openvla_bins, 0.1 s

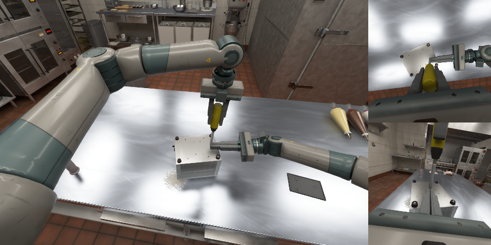R 129 106 716, -97 3 23, 15 -68 71, 2. L 119 -6 610, 0 72 70, 99 10 -11, 32. Camera 753, 0 -72 -69

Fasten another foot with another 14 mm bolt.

128 129 129 128 128 128 31 128 128 128 128 128 128 45
